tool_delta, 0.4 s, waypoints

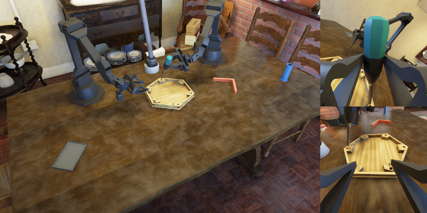R -89 753 1033, 79 49 37, 42 1 -91, 66. L 44 677 1148, -90 5 -43, -40 -46 79, 34. Camera 1619, 0 66 75, 100 0 0

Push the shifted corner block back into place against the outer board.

R514495509511494498499 L518500495502501501490
